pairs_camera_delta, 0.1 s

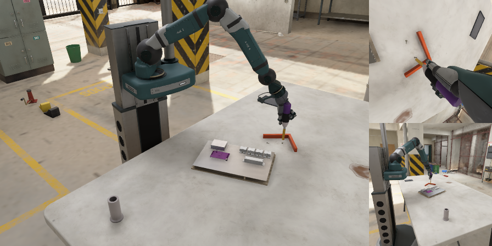R 495 -12 1383, 55 76 -35, 33 19 93, 0, tips 71 93 78, 22 51 86, 5 42 73. Base. Camera 815, -4 -88 -48

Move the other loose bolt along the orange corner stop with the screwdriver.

position x=-1 y=+3 z=+4 rotation rx=+0.2 ry=-0.1 rz=+0.1 thumb thumb_x=-6 thumb_y=+2 thumb_z=+2 index index_x=+0 index_y=-2 index_z=-6 middle middle_x=+0 middle_y=+1 middle_z=-6 | base forward=+0 left=+0 turn_left=+0.0
